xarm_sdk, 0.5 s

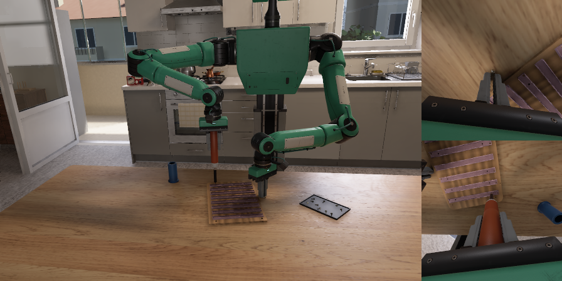R 456 -230 183, -2 -1 -100, 21 -98 0, 29. L 518 -33 15, -1 1 -100, 74 -67 -1, 6. Base. Camera 1617 -32 606, -93 -17 -32, -17 99 -4
right.set_servo_cartesian([456.2, -229.5, 183.2, 179.9, 1.1, 11.9])
right.set_gripper_position(226)
left.set_servo_cartesian([518.4, -33.5, 15.3, -179.5, -0.1, 47.9])
left.set_gripper_position(50)
base.move(0.0, 0.0, 0.0)

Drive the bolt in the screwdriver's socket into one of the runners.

right.set_servo_cartesian([458.9, -228.3, 177.3, 179.9, 1.1, 11.9])
right.set_gripper_position(0)
left.set_servo_cartesian([518.6, -32.7, 9.7, -180.1, -0.1, 48.1])
left.set_gripper_position(64)
base.move(-0.1, 0.0, 0.0)
